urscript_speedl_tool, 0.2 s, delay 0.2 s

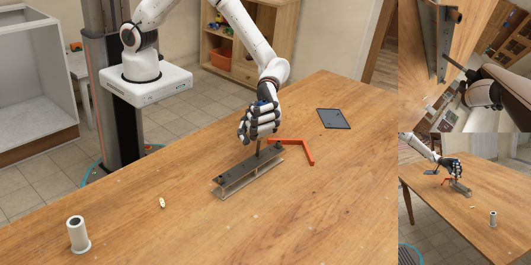R 110 553 845, -84 18 -52, 54 17 -82, 0, tips 49 91 146, 29 59 91, 8 55 94, -14 50 86, -30 49 81. Base. Camera 717, 1 55 84, 100 -1 0

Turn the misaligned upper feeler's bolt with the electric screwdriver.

speedl(in_tool([-0.003, 0.012, 0.004, -0.11, -0.02, -0.02]), a=5)
rq_move(255)
set_thumb([0.000, 0.000, 0.000])
set_index([0.000, 0.000, 0.000])
set_middle([0.000, 0.000, 0.000])
set_ring([0.000, 0.000, 0.000])
set_little([0.000, 0.000, 0.000])
set_base([0.000, 0.000, 0.00])
